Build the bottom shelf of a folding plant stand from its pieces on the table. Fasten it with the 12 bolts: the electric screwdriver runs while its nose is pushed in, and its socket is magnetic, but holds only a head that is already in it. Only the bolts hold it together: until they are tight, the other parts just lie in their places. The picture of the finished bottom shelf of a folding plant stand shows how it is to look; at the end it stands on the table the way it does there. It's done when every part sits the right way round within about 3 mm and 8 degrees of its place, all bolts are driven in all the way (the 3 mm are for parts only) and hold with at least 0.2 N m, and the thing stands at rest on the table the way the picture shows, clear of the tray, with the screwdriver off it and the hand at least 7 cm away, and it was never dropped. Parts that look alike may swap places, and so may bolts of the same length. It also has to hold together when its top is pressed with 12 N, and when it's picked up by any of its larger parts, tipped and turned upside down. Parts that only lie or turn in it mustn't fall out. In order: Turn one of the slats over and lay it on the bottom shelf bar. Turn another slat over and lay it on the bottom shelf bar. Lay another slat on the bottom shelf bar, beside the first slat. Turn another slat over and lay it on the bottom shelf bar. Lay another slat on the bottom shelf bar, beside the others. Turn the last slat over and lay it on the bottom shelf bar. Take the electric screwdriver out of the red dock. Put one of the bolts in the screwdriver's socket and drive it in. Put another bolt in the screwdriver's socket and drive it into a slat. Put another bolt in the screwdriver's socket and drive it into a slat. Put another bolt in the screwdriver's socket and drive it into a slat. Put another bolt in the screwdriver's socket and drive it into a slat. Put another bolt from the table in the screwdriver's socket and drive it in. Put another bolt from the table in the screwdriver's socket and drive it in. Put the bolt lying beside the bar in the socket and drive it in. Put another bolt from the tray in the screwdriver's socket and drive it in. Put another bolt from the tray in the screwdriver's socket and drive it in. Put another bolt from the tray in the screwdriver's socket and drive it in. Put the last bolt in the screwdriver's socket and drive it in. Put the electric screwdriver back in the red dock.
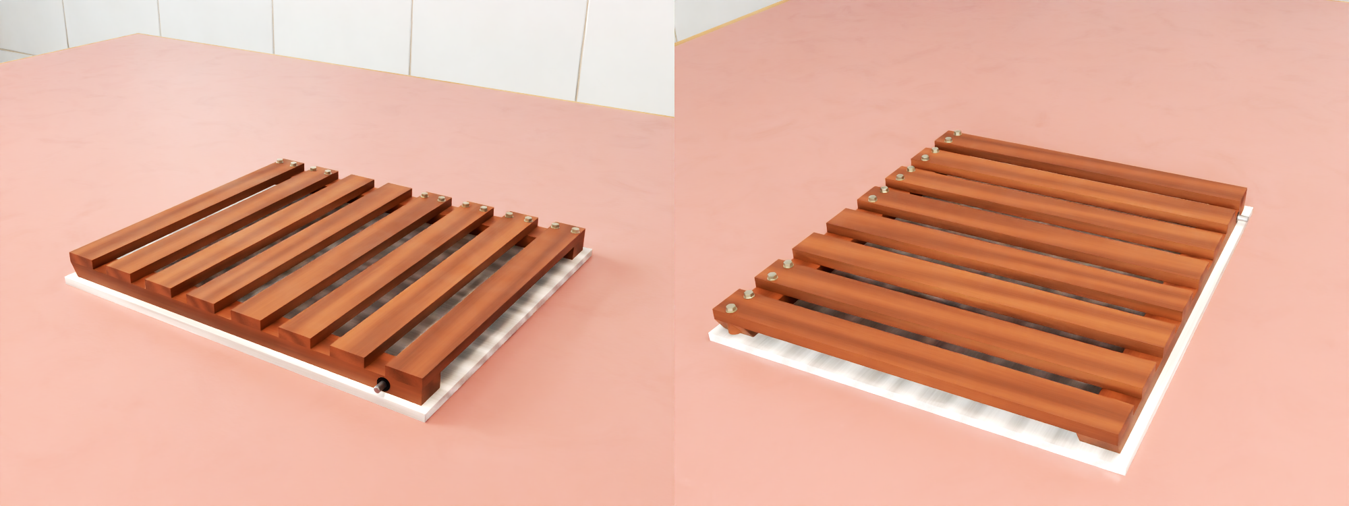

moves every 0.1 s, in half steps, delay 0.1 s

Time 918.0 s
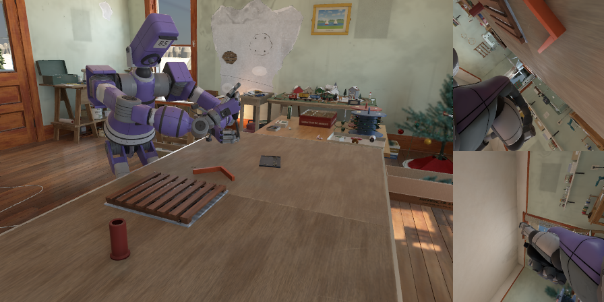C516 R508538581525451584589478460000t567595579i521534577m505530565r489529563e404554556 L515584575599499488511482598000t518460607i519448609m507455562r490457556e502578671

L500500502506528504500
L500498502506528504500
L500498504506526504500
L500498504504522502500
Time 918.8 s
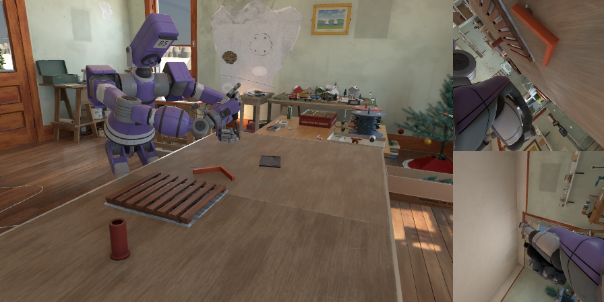C516 R508538582525451584589478460000t567595579i521534577m505530565r489529563e404554556 L515585575591506458542478588000t518460607i519448609m507455562r490457556e506567686

L500500500
hold
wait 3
L502500500502510500500
L502500500504520502500
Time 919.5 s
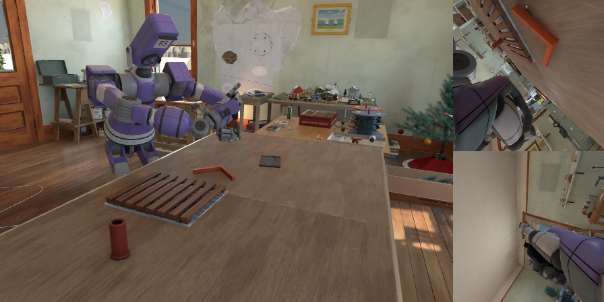C516 R508538582525451584589478460000t567595579i521534577m505530565r489529563e404554556 L515585575590506457543477587000t518460607i519448609m507455562r490457556e506567686

L502498502506528504500
L500498504508532505500
L502498504508534505500
L502498502508532505500
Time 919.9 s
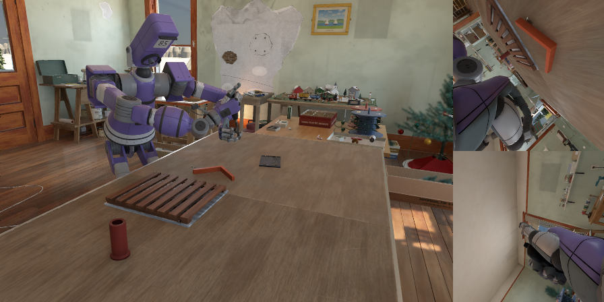C516 R508538582525451584589478460000t567595579i521534577m505530565r489529563e404554557 L515585575582509444556475579000t518460607i519448609m507455562r490457555e507560692

L502498502506528504500
L502498502504520504500
L502498500502510502500
hold
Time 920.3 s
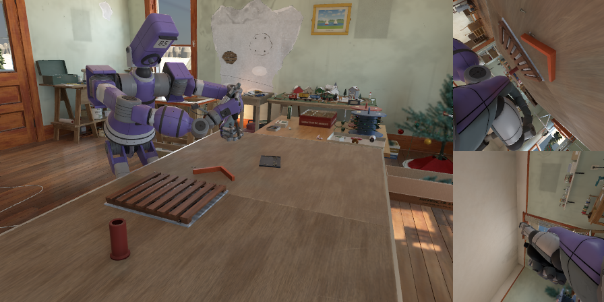C516 R508538582525451584589478460000t567595579i521534577m505530565r489529563e404554556 L515585575567515428573474563000t518460607i519448609m507455562r490457555e507554696

hold
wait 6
L500502500
hold
L500502502500498500500
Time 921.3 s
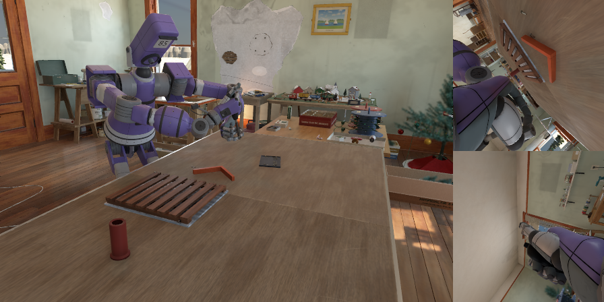C516 R508538582525451584589478460000t567595579i521534577m505530565r489529563e404554557 L515585574566515427574474562000t518460607i519448609m507455562r490457555e508553696

hold
L500502502500498500500
hold
hold
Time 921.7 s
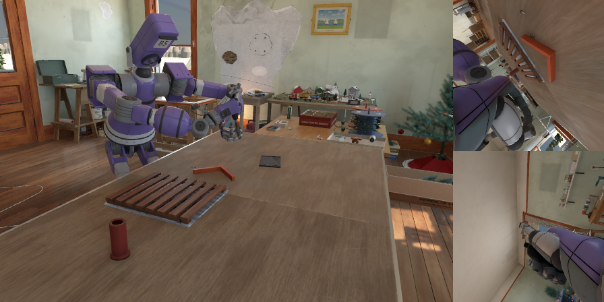C516 R508538582525451584589478460000t567595579i521534577m505530565r489529563e404554557 L515585575567515427574474563000t518460607i519448609m507455562r490457555e507554696

hold
L500500500
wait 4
L500500500500502500500
L500502500
L500502500500500500500
L500500500500498500500
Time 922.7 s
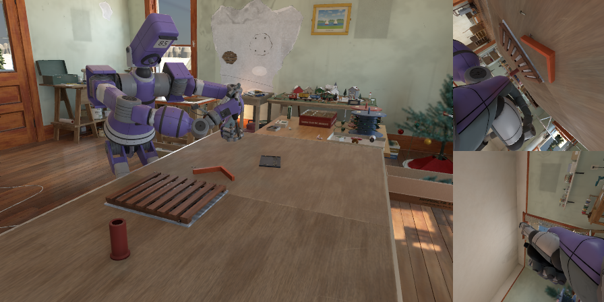C516 R508538582525451583589478460000t567595579i521534577m505530565r489529563e404554557 L515585575567515427574474562000t518460607i519448609m507455562r490457555e507554696

hold
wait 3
Lt502482485
hold
hold
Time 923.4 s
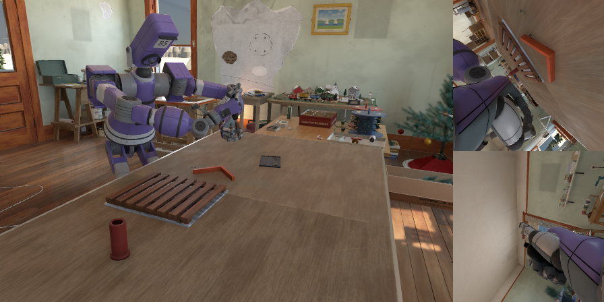C516 R508538582525451583589478460000t567595579i521534577m505530565r489529563e404554557 L515585575567515428574474563000t518460607i519448609m507455562r490457555e507554696

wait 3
L500504502
L500510502
L502514502502502500500
L502516502
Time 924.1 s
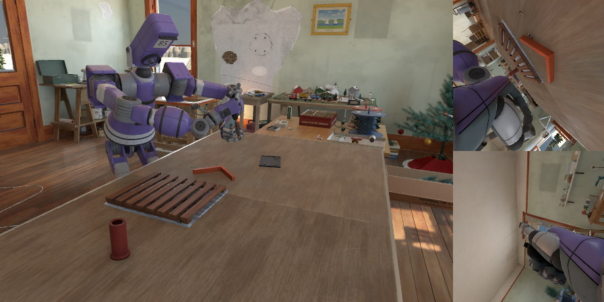C516 R508538582525451583589478460000t567595579i521534577m505530565r489529563e404554557 L515586575567515427574474563000t518460607i519448609m507455562r490457555e507554696

L496516500
L480514496498498500500
L468510494
L464512493498496500500
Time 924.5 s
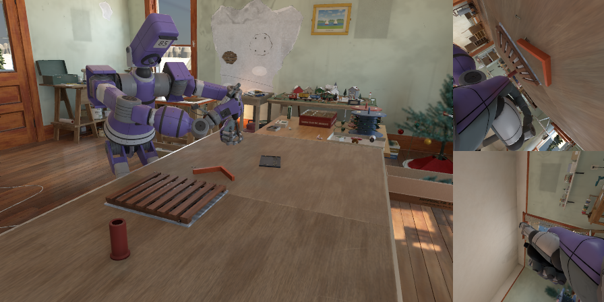C516 R508538582525451583589478460000t567595579i521534577m505530565r489529563e404554557 L514590575567515427574474562000t518460607i519448609m507455562r490457555e507557696

L462510493500494500500
L462510493500494500500e499520482
L464510493498496498500
L468510494498496498500
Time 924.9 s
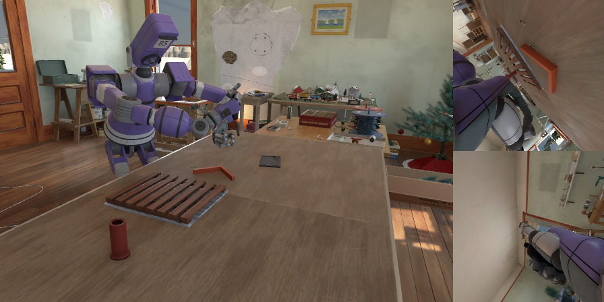C516 R508538582525451583589478460000t567595579i521534577m505530565r489529563e404554557 L507592574569515429572474565000t518460607i519448609m507455562r490457555e506562693

L478508496
L490502497
hold
hold
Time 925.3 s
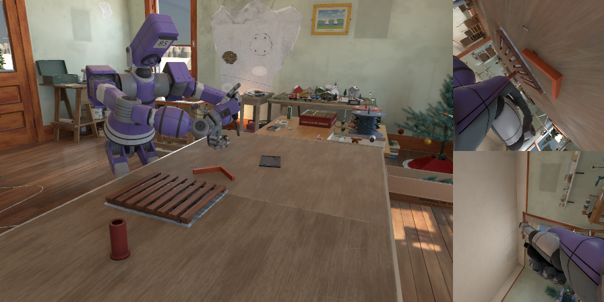C516 R508538582525451583589478460000t567595579i521534577m505530565r489529563e404554556 L501593572571514431570474566000t518460607i519448609m507455562r490457555e506565691

hold
hold
hold
Lt502482484
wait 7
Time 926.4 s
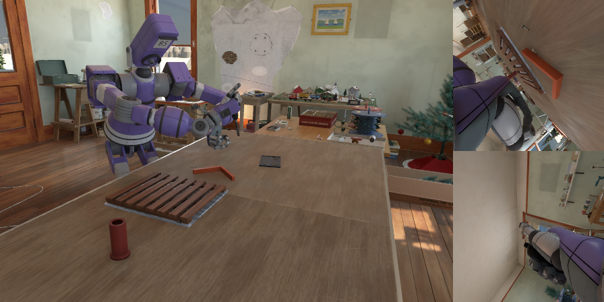C516 R508538582525451583589478460000t567595579i521534577m505530565r489529563e404554556 L501593572571514431570474566000t518460607i519448609m507455562r490457555e506565690

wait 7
Li502513493
hold
hold
Lt502489494i502512490
Lm500500501r500500501
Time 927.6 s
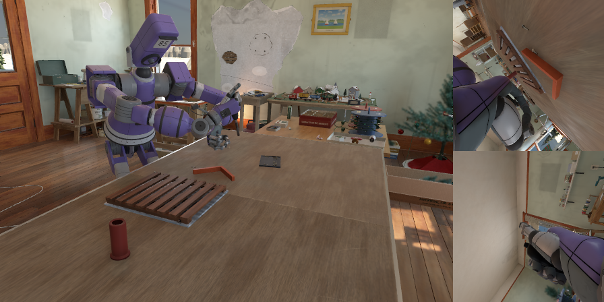C516 R508538582525451583589478460000t567595579i521534577m505530565r489529563e404554556 L501593572571514431570474566000t517457605i520449609m507455562r490457555e506565691

Li502512491
Lt503489494i502510493m500500502r500500502
Lt503487493i502512492
hold
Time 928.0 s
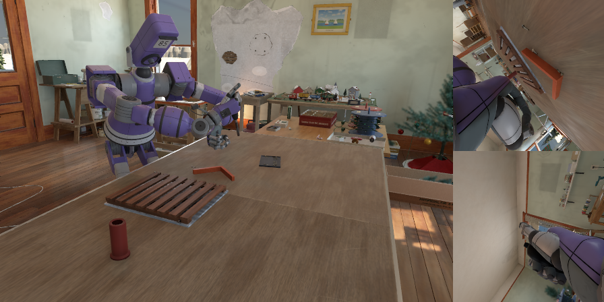C516 R508538582525451583589478460000t567595579i521534577m505530565r489529563e404554556 L501593572571514431570474566000t516457605i519450607m507455563r490457557e506565690

Lt503488493i502511492
Lt503491495i502509494
Lr500501500
Lm500500501r500501501
hold
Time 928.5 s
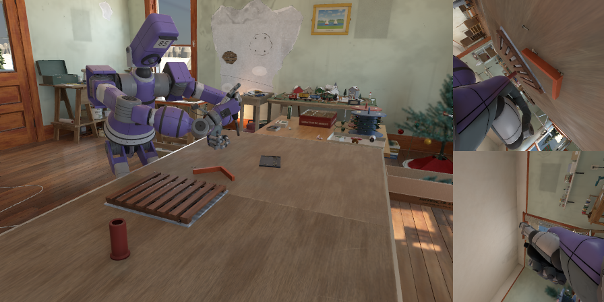C516 R508538582525451583589478460000t567595579i521534577m505530565r489529563e404554556 L501593572571514431570474566000t516457606i519450608m507455564r490457558e506565690

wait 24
L500500500500496500500
L502500496498490500500
L505502490496482498500
L507502487494472496500
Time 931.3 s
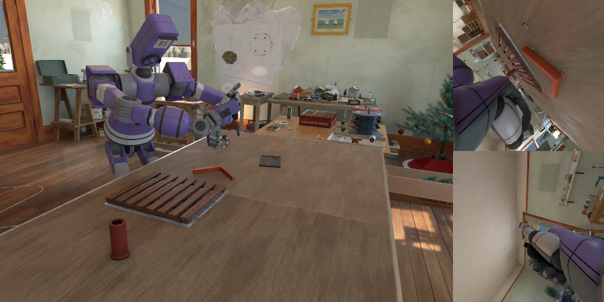C516 R508538582525451583589478460000t567595579i521534577m505530565r489529563e404554556 L501593572573514433568474569000t516457606i519450608m507455565r490458558e506566690

L507502487492468493500
L509502485490466493500
L509500485492466495500e482544446
L509498485492464495500
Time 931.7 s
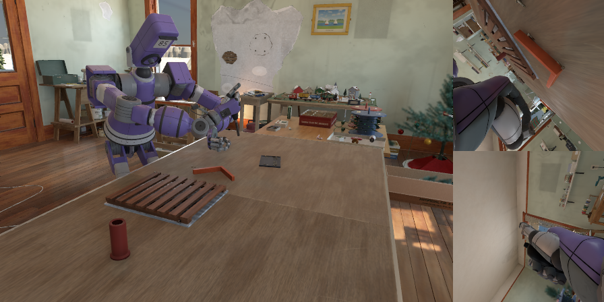C516 R508538582525451583589478460000t567595579i521534577m505530565r489529563e404554556 L504594569588507453548477585000t516457606i519450608m507455565r490458558e503576681

L509498483492464493500
L509500483492466493500
L509500485492466495500
L509500485492466495500
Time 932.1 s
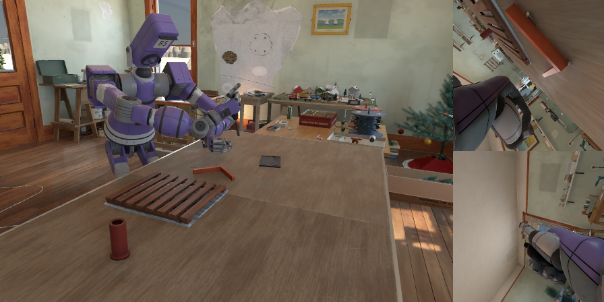C516 R508538581525451583589478460000t567595579i521534577m505530565r489529563e404554557 L507593567596502473526480594000t516457606i519450608m507455565r490458558e498585669

L511500483492466493500
L511500483492466493500e469518437
L511500483492466495500
L511500483492466495500
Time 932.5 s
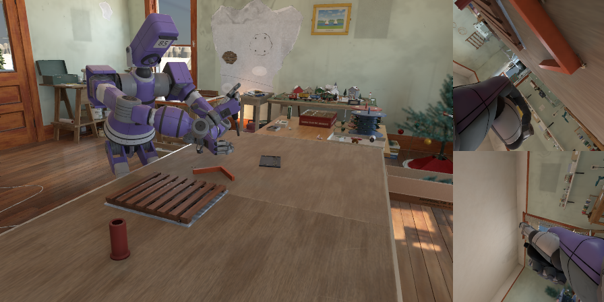C516 R508538582525451583589478460000t567595579i521534577m505530565r489529563e404554557 L509593565600497499501485599000t516457606i519450608m507455565r490458558e491591656

L509500487494472496500
L507500490496480496500
L504500494496488498500
L502500498
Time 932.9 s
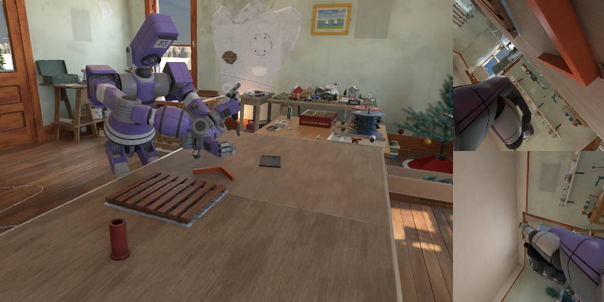C516 R508538581525451583589478460000t567595579i521534577m505530565r489529563e404554557 L512593562598494521479490597000t516457606i519450608m507455565r490458558e485593645

hold
hold
hold
hold
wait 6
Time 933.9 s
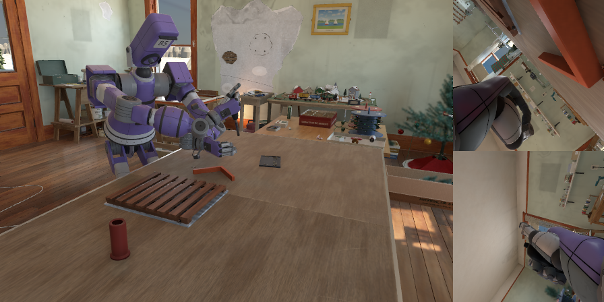C516 R508538582525451583589478460000t567595579i521534577m505530565r489529563e404554557 L512593562597494522478490597000t516457606i519450608m507455565r490458558e484593644

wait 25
R498492500
R496480498
R492462493
R489442491
R488442493
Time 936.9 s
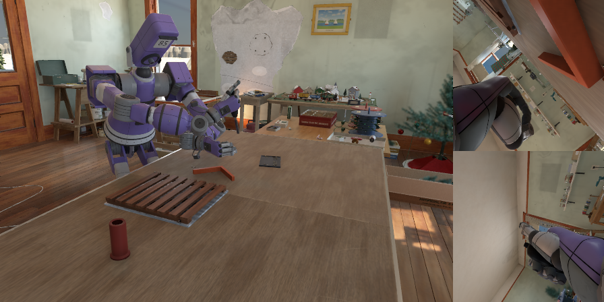C516 R507534581525451583589478460000t567595579i521534577m505530565r489529563e402552555 L512593562597494522478490597000t516457606i519450608m507455565r490458558e484593644

R490456493
R494474498
hold
R500496500
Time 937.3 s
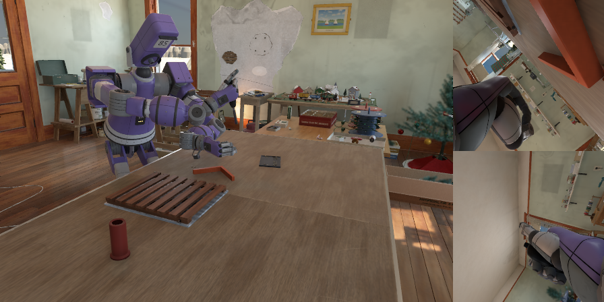C516 R505525579525451583589478460000t567595579i521534577m505530565r489529563e400547552 L512593562597494522478490597000t516457606i519450608m507455565r490458558e484593644

hold
hold
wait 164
R498500500 Lt503491495
R494500498498500502500 L506500504500500506500t502495497i501505496m500500502r500501502
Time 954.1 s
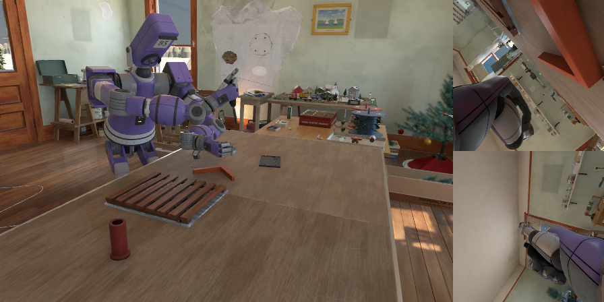C516 R505524579525451583589478460000t567595579i521534577m505530565r489529563e400547552 L512593562597494522478490597000t516457606i519450608m507455565r490458558e484593644

R490502495494502502500 L513502509497498514500t502502499i500498498m500502504r500501505
R481506490490504503500e477484484 L525504516494498526500t501506501i499493500m500501508r500502507
R473512486485504507500 L533504521491498533500t501507501i499493500r500501505
R465512481483506509500 L537504521491498535500r500500503
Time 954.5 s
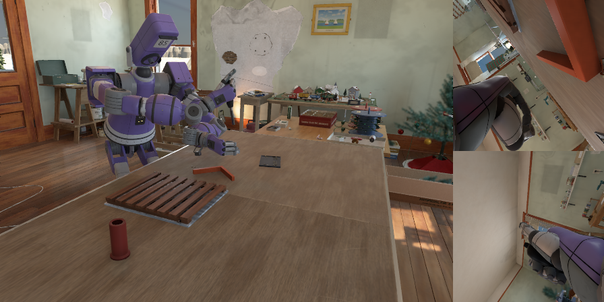C516 R502525578528455585589478460000t567595579i521534577m505530565r489529563e397546550 L516594565597508523478490597000t517460605i519445607m507457571r490460564e485592646

R459512481481506509500 L538504521491498535500m500500502
R456512479479506508500 L538502521491498535500
R456512479477506510500 L536502523491500537500
R458514479479506510500 L536504525491498537500
